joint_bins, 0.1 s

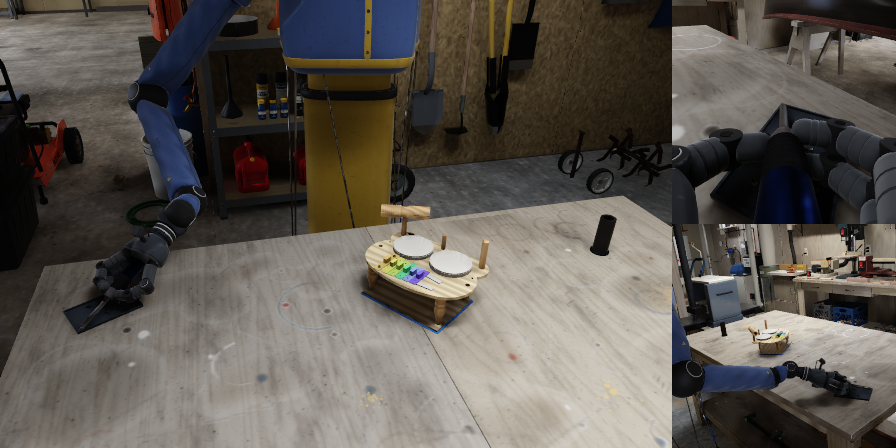R joints 4 45 -42 94 45 -38 135, 773 -532 34, 84 -42 -35, -44 -90 0, 13, tips 0 -20 158, 15 15 159, -15 14 159. Torso joints 868. Base. Camera 1749 16 793, -87 -3 -50, -4 100 0

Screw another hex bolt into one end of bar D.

128 128 128 127 127 128 128 1 128 128 128 128 128 128 128 128 128 128 128 128 128
